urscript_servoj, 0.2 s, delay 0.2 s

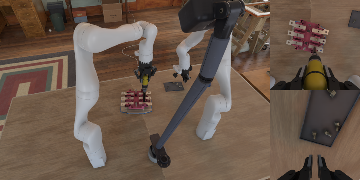R joints -9 35 -14 111 37 39 66, 483 -394 73, 3 -24 -97, 99 15 0, 11. L joints 39 22 -17 85 6 74 -57, 341 -23 286, 0 -1 -100, 0 -100 1, 36. Camera -408 223 989, 68 -17 -71, -25 -97 -1
servoj([-0.1506, 0.6192, -0.2448, 1.9431, 0.6445, 0.6760, 1.1450]) # right
rq_move(222) # right
servoj([0.6886, 0.3762, -0.2959, 1.4804, 0.1066, 1.2963, -0.9907]) # left
rq_move(148) # left

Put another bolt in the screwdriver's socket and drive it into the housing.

servoj([-0.0700, 0.6668, -0.2064, 1.9719, 0.6795, 0.6160, 1.0359]) # right
servoj([0.6878, 0.3786, -0.2952, 1.4884, 0.1072, 1.2868, -0.9905]) # left
rq_move(255) # left
